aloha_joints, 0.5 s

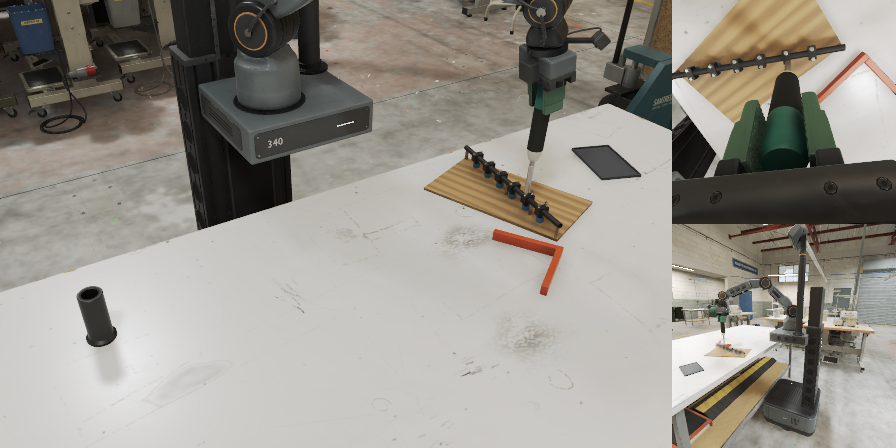R joints -35 40 74 9 58 129, 518 350 250, 3 19 -98, 99 -16 0, 30. Torso joints 525. Base. Camera 1267 -544 732, -71 42 -57, 51 86 -1
[-0.608, 0.706, 1.299, 0.159, 1.010, 2.257, 0.32, 0.525, 0.000, 0.000, 0.000]

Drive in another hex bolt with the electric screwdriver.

[-0.608, 0.710, 1.303, 0.159, 1.003, 2.255, 0.00, 0.525, 0.000, 0.000, 0.000]
